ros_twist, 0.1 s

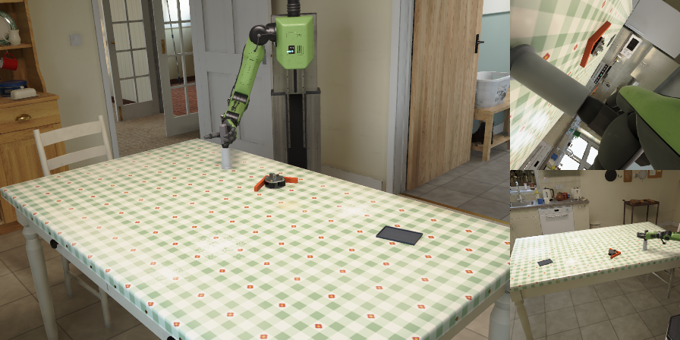R 609 -342 134, 76 -64 -8, 64 77 -6, 96, tips 15 -12 123, 21 106 124, 4 107 126, -13 106 122. Base. Camera 2665 -35 686, -95 -7 -32, -6 100 -5

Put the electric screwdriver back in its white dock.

twist: {linear: {x: -0.084, y: 0.073, z: 0.042}, angular: {x: 0.00, y: 0.00, z: 0.12}}
gripper: {position: 0.096}
thumb: {thumb_x: 0.000, thumb_y: 0.000, thumb_z: 0.000}
index: {index_x: 0.000, index_y: 0.000, index_z: 0.000}
middle: {middle_x: 0.000, middle_y: 0.000, middle_z: 0.000}
ring: {ring_x: 0.000, ring_y: 0.000, ring_z: 0.000}
cmd_vel: {linear: {x: 0.000, y: 0.000}, angular: {z: 0.00}}
